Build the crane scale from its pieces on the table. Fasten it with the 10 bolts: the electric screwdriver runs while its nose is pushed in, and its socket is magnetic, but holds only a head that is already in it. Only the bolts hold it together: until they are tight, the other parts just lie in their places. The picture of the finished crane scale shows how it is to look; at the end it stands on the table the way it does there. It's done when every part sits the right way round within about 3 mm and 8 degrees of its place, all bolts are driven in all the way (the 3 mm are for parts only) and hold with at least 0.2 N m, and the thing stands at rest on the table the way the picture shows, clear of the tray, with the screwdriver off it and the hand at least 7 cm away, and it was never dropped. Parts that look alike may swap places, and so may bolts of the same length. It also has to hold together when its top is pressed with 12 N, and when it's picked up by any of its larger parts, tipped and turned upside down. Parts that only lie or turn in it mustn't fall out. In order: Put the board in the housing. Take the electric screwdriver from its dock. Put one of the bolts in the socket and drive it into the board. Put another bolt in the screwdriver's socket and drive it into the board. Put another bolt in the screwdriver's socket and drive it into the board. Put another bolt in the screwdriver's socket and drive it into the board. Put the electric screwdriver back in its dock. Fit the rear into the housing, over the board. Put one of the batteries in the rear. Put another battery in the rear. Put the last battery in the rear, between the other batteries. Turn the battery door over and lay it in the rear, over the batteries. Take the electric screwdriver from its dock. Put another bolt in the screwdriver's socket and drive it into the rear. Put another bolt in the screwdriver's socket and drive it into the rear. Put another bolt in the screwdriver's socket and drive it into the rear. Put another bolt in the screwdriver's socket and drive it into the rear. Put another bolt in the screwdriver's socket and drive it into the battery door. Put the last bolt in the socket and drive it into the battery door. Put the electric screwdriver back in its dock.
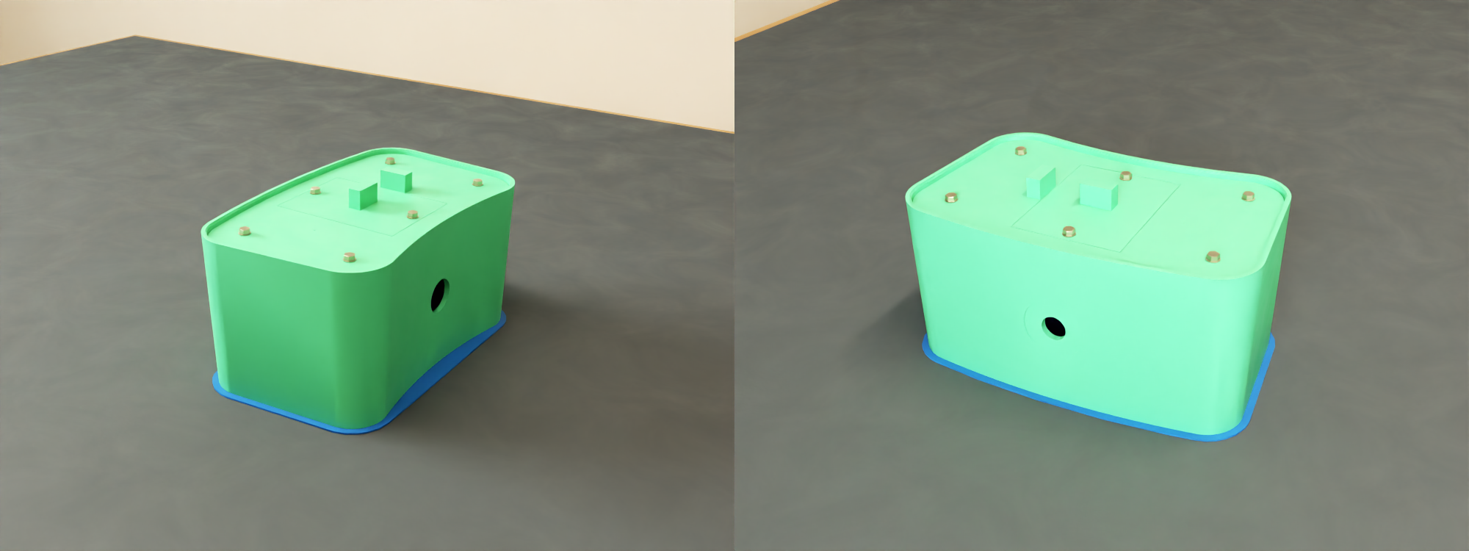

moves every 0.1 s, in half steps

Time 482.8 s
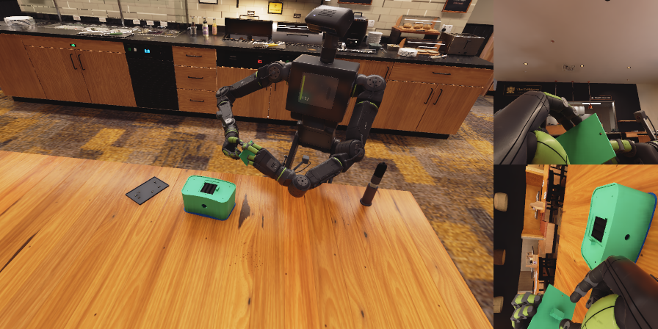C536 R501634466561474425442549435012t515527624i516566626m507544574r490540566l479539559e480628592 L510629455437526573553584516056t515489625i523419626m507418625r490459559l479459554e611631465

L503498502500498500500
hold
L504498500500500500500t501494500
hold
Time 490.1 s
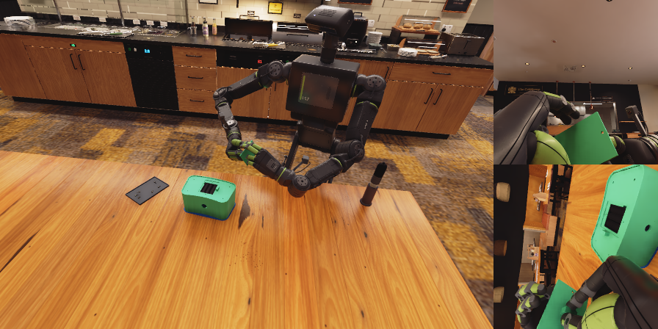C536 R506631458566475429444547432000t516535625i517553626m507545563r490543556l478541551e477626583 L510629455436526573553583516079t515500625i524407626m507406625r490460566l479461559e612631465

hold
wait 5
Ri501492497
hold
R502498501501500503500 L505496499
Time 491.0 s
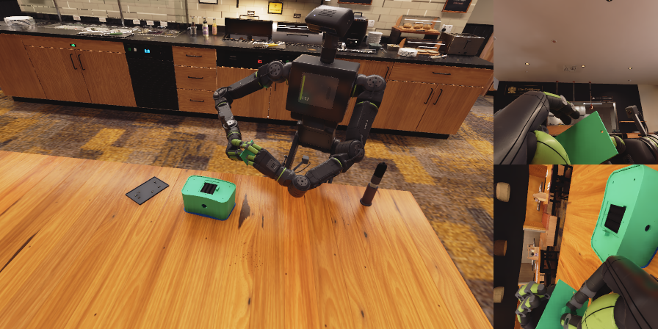C536 R506631458566475429444547432000t516534625i517552626m507545563r490543556l478541551e477626583 L510629455436526573553583516079t515500625i524407626m507406625r490460566l479461559e612631465

R494500494504494514500t501512496 L520490482
R487500487508488526500i501493498 L538482460499502497500
R479500485509488531500 L548478447496508484500
R478502487510488534500 L548476450489516468500
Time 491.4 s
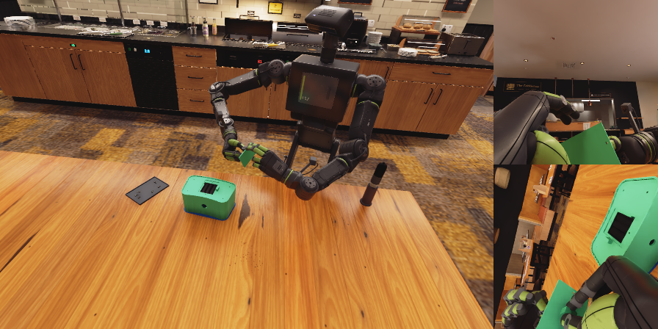C536 R504632456572487432442543430000t516534625i517552626m507545563r490543556l478541551e472616579 L516627449438528573555582515079t515500625i524407626m507406625r490460566l479461559e614627461

R479502488510488534500 L534478467485522454500
R478500487510488534500 L518482485485524442500
R478500487510486534500e485440466 L511484497482518436500
R479500485510486534500 L512484500480512435500
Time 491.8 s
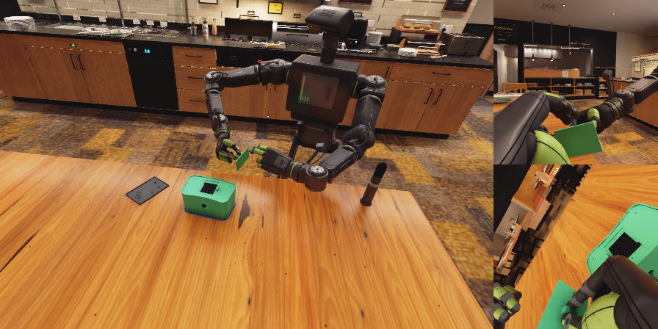C536 R499634453579513440440531427000t516535624i517553626m507545563r490543556l478541551e467601572 L523625442471558576586551494079t515500625i524407626m507406625r490460566l479461559e610608454

R482502483510488534500 L517486499479502437500
R481498482508488533500 L521482496478492438500
R483500485510486534500 L525486494478482438500
R483498485510488534500 L524484495476474442500
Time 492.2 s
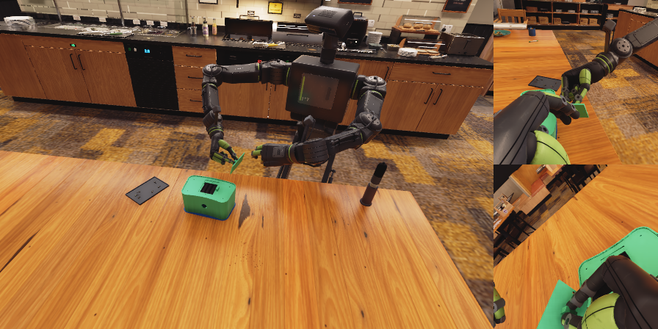C536 R494636450578537450440522423000t516535624i517553626m507545563r490543556l478541551e466591565 L528623441501576565600503495079t515500625i524407626m507406625r490460566l479461559e611595451

R484498484510488534500 L528484496476466446500
R482500483508488533500 L534482494476460451500
R482502483508488533500 L536482494474456457500e538440487
R484502484510488534500e509480466 L536482494474452461500
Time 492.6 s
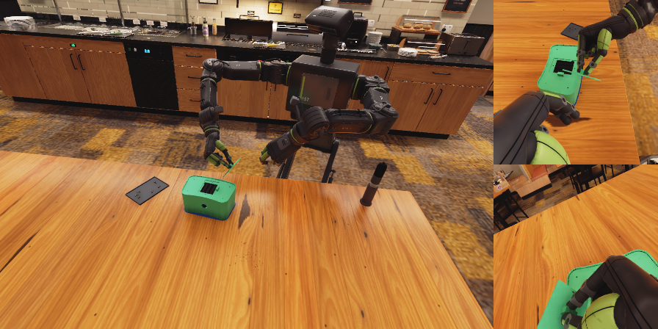C536 R489638446570559461444513418000t516535624i517553626m507545563r490543556l478541551e468583558 L535620438514584552591468527079t515500625i524407626m507406625r490460566l479461559e620583448

R484500484510486534500 L539482493473448468500e535442495
R484504488511488532500 L544484493471444474500
R485496482508488533500 L545476492470444480500
R486508485510488534500 L549486492471442483500
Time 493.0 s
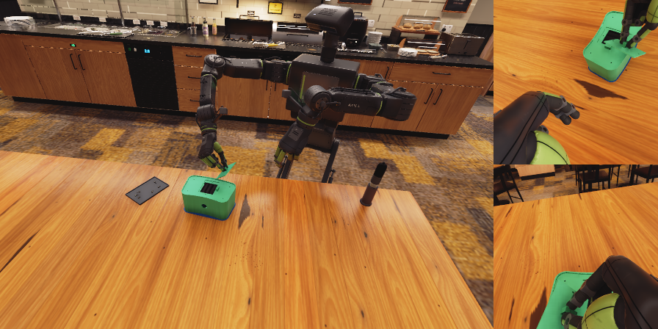C536 R484639443556578473450506414000t516535624i517553626m507545563r490543556l478541551e470577550 L544617436514591538563462567079t515500625i524407626m507406625r490460566l479461559e629571447

R484502484508488533500 L552476491467440490500e534446509
R484502484508488533500 L557476490465442496500
R484502484508486533500 L561474487465442500500
R486502485510486534500 L566474486466442503500
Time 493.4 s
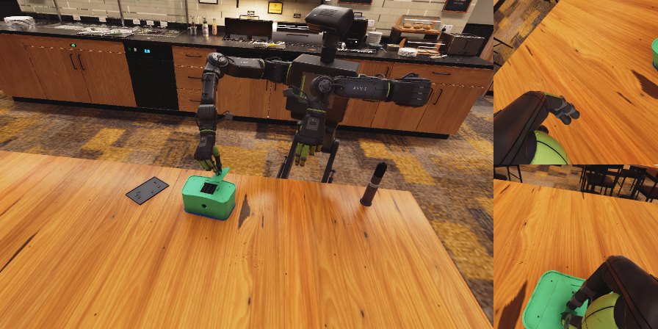C536 R479641439537591483458500409000t516535624i517553626m507545563r490543556l478541551e473574543 L555612432505598517525482595079t515500625i524407626m507406625r490460566l479461559e637560449

R488504486510488534500 L578472481470450503500e542468511
R489504484508488533500e517500468 L589470476477460503500
R489506484508488533500 L593468472488476500500
R488512486509488531500e517508468 L592470471497492498500
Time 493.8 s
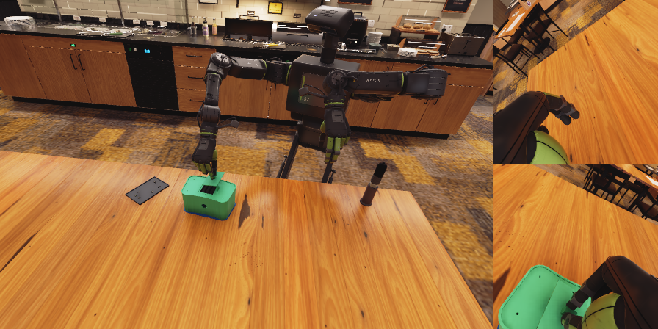C536 R475643436514599493467498406000t516535624i517553626m507545563r490543556l478541551e477572536 L573606426499600500495500600079t515500625i524407626m507406625r490460566l479461559e650555451

R489518487507490527500 L580472475
R493526491505492519500e510518476 L561476483500500500500
R498518496503496511500 L533484492
hold
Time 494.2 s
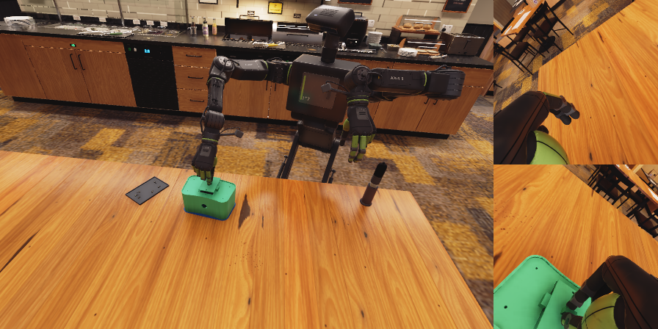C536 R473648434499600498473498404000t516535624i517553626m507545563r490543556l478541551e479575531 L587601422499600500495500600079t515500625i524407626m507406625r490460566l479461559e663556453

hold
Rt501512496
hold
hold
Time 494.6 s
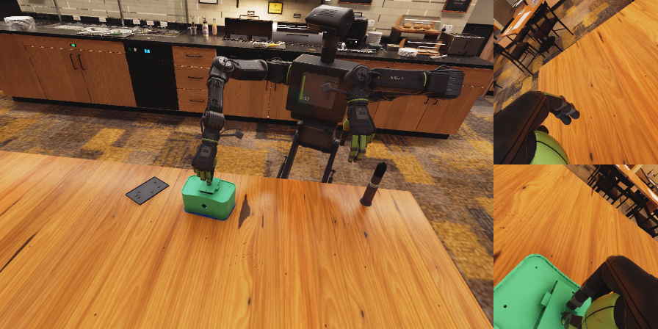C536 R473648434499600498473498404000t516535624i517553626m507545563r490543556l478541551e479575531 L586601422500600500495500600079t515500625i524407626m507406625r490460566l479461559e663556453

hold
hold
hold
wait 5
R498500499498502503500
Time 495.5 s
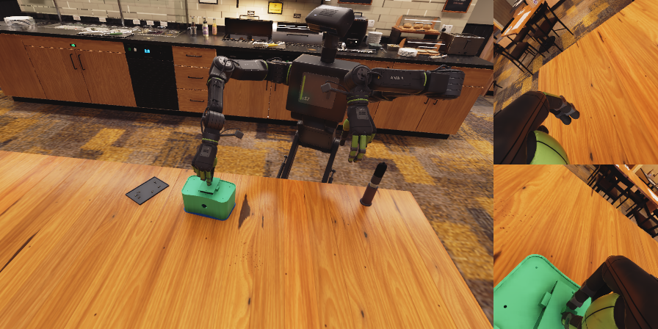C536 R472648434499600497473497404000t516536624i517553626m507545563r490543556l478541551e479575531 L586601422500600500495500600079t515500625i524407626m507406625r490460566l479461559e663556453

R495502497496502507500e502510497
R497504498497502505500 Le499498502
R499506502e498514499
R500506500
